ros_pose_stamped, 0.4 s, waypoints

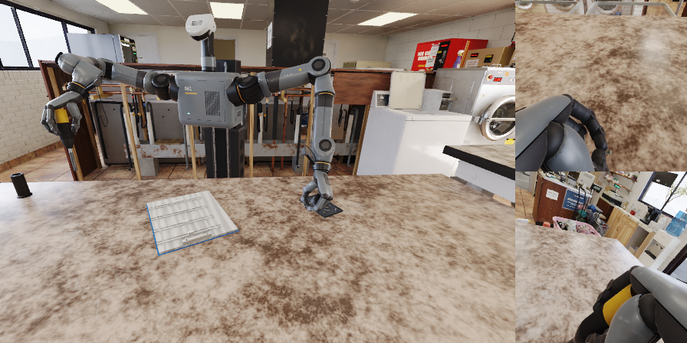R 546 -300 1050, 18 14 -97, 89 -44 10, 27, tips 17 27 123, 26 70 124, 6 70 124, -14 42 56. L 423 516 821, 19 -51 -84, -65 -70 29, 0, tips 17 -39 107, 24 -51 108, 6 -44 69, -13 -41 62. Base. Camera 1150 526 1245, -90 -23 -38, -26 97 2
right_pose: {position: {x: 0.5458, y: -0.3003, z: 1.0499}, orientation: {x: -0.842, y: -0.527, z: -0.113, w: 0.014}}
right_gripper: {position: 0.0266}
right_thumb: {thumb_x: 0.0165, thumb_y: 0.0270, thumb_z: 0.1229}
right_index: {index_x: 0.0256, index_y: 0.0698, index_z: 0.1245}
right_middle: {middle_x: 0.0056, middle_y: 0.0703, middle_z: 0.1238}
right_ring: {ring_x: -0.0135, ring_y: 0.0424, ring_z: 0.0564}
left_pose: {position: {x: 0.4232, y: 0.5156, z: 0.8211}, orientation: {x: 0.905, y: -0.316, z: 0.179, w: 0.220}}
left_gripper: {position: 0.0000}
left_thumb: {thumb_x: 0.0170, thumb_y: -0.0390, thumb_z: 0.1068}
left_index: {index_x: 0.0243, index_y: -0.0511, index_z: 0.1083}
left_middle: {middle_x: 0.0056, middle_y: -0.0438, middle_z: 0.0689}
left_ring: {ring_x: -0.0132, ring_y: -0.0406, ring_z: 0.0617}
base: {forward: 0.0000, left: 0.0000, turn_left: 0.000}

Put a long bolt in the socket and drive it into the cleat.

right_pose: {position: {x: 0.5443, y: -0.2076, z: 1.0573}, orientation: {x: -0.818, y: -0.558, z: -0.137, w: 0.033}}
right_gripper: {position: 0.0119}
right_thumb: {thumb_x: 0.0207, thumb_y: 0.0609, thumb_z: 0.1089}
right_index: {index_x: 0.0246, index_y: 0.0530, index_z: 0.1201}
right_middle: {middle_x: 0.0056, middle_y: 0.0522, middle_z: 0.1159}
right_ring: {ring_x: -0.0134, ring_y: 0.0425, ring_z: 0.0563}
left_pose: {position: {x: 0.4757, y: 0.4716, z: 0.8307}, orientation: {x: 0.834, y: -0.389, z: 0.217, w: 0.325}}
left_thumb: {thumb_x: 0.0178, thumb_y: -0.0393, thumb_z: 0.1066}
left_index: {index_x: 0.0243, index_y: -0.0494, index_z: 0.1072}
left_middle: {middle_x: 0.0056, middle_y: -0.0438, middle_z: 0.0696}
left_ring: {ring_x: -0.0132, ring_y: -0.0406, ring_z: 0.0616}
